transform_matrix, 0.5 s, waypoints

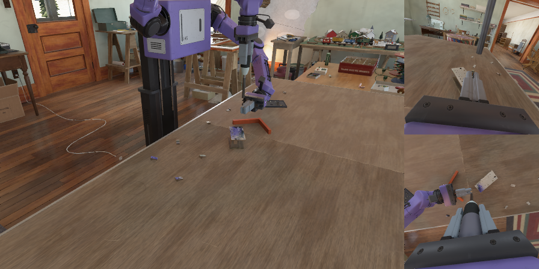R 489 -167 309, 0 0 -100, 2 -100 0, 34. L 492 -156 106, 0 -99 -11, -100 0 1, 2. Base. Camera 942 -1136 524, -50 74 -45, 83 55 0
right matrix: 1.000 0.020 0.005 0.489 0.020 -1.000 0.000 -0.167 0.005 0.000 -1.000 0.309; gripper: 0.034
left matrix: 0.005 -1.000 -0.003 0.492 -0.111 0.003 -0.994 -0.156 0.994 0.005 -0.111 0.106; gripper: 0.002
base: 0.000 0.000 0.000

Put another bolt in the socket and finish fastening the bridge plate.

right matrix: 1.000 0.020 0.005 0.492 0.020 -1.000 0.000 -0.167 0.005 0.000 -1.000 0.279; gripper: 0.024
left matrix: 0.003 -1.000 -0.004 0.492 -0.112 0.004 -0.994 -0.156 0.994 0.004 -0.112 0.106; gripper: 0.005
